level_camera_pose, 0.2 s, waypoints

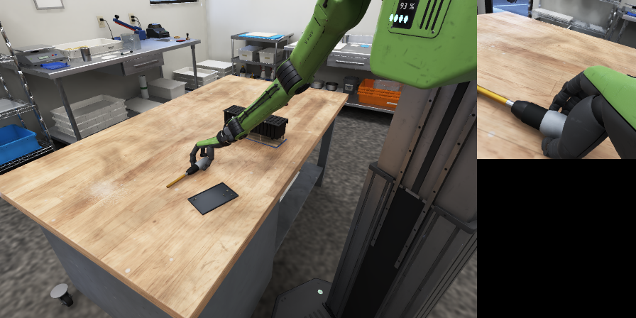R -156 589 874, -30 92 -26, -86 -14 49, 32, tips 16 25 123, 24 73 126, 6 70 126, -10 43 55. Base. Camera 606, 0 54 84, 100 0 0
R461647469470592474414486549032t500500500i500500500m500500500r500500500 B500500500

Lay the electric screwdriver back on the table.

R461648468470592474414486549048t500487502i500501500m500507499r500497506
